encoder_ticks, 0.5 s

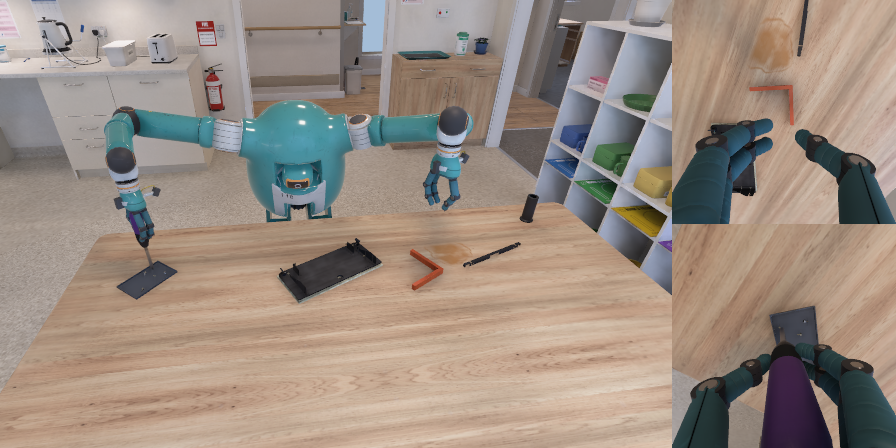R joints 133 124 -107 116 99 -83 -24, 381 -490 899, 7 0 -100, 74 67 5, 24, tips 0 -20 144, 12 20 146, -12 22 146. L joints 109 86 -55 87 -80 111 54, 522 379 1023, 0 0 -100, 91 41 0, 24, tips 0 21 145, 12 -20 147, -12 -20 147. Torso joints 377. Base. Camera 1442 -44 1586, -83 12 -55, 14 99 0
3556,3453,835,3365,3173,1105,1772,24,0,-20,144,12,20,146,-12,22,146,3286,3022,1418,3038,1143,3307,2667,24,0,21,145,12,-20,147,-12,-20,147,377,0,0,2048

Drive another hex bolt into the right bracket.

3555,3453,835,3366,3173,1105,1773,9,0,5,133,12,-3,136,-12,-3,136,3286,3022,1418,3038,1143,3306,2666,24,0,22,145,12,-20,146,-12,-21,147,377,0,0,2048
